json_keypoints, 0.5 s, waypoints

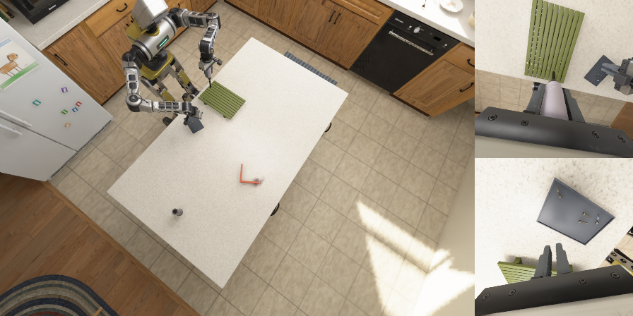R 495 -215 80, 6 28 -96, -95 -27 -14, 10. L 459 3 294, -1 0 -100, -6 -100 0, 34. Base. Camera 1066 -690 1364, -13 27 -95, 85 53 4
{"right": {"points": [487.5, -249.5, 195.2, 508.9, -211.3, 82.4, 480.3, -219.4, 78.2]}, "left": {"points": [459.4, 3.6, 413.9, 456.9, -23.4, 294.0, 460.4, 30.3, 293.9]}, "base": [0.0, 0.0, 0.000]}

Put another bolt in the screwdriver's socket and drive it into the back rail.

{"right": {"points": [498.0, -294.8, 169.5, 511.0, -286.8, 49.5, 484.8, -301.6, 49.4]}, "left": {"points": [459.6, 3.5, 414.1, 457.5, -18.5, 294.1, 460.2, 25.2, 294.1]}}
